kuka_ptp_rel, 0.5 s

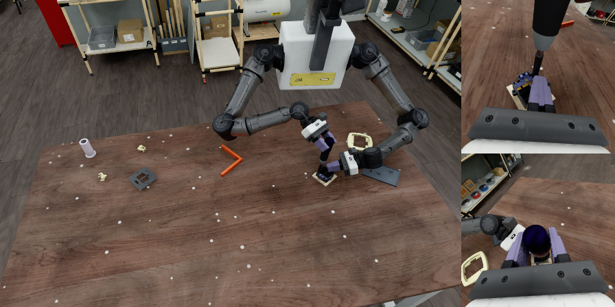R joints 58 33 -61 129 29 -66 -134, 498 -15 968, 70 58 -42, 64 -77 0, 37. L joints 49 38 -66 101 116 -40 117, 492 30 815, 1 -94 -33, -100 0 -1, 0. Torso joints 219. Base. Camera 1284 -388 1824, -66 -1 -75, 1 100 -2

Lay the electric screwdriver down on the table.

R: PTP_REL {A1 1.84, A2 -0.26, A3 0.63, A4 0.24, A5 1.88, A6 -1.31, A7 0.21}
R: GRIP(1.0)
L: PTP_REL {A1 -0.01, A2 -0.03, A3 0.01, A4 -0.06, A5 0.02, A6 -0.02, A7 -0.06}
